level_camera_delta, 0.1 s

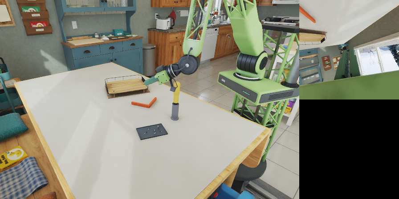R -27 352 842, -83 49 24, -28 0 -96, 6. Base. Camera 600, 0 47 89, 100 1 0

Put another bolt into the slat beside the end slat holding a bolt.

R500500500500500499495 B487528439
